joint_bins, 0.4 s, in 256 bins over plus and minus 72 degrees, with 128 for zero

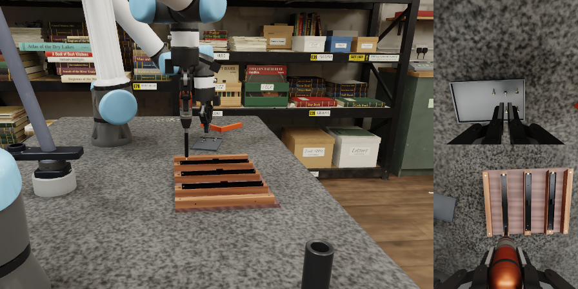R joints 48 13 96 110 90 48, 339 94 206, 0 -1 -100, 0 -100 1, 34. L joints -21 -6 144 141 88 -39, 419 404 58, 6 -2 -100, 32 95 0, 6. Camera 337 -841 379, 9 95 -30, 100 -9 1

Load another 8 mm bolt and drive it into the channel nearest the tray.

128 129 129 130 128 128 1 128 128 128 128 128 128 24
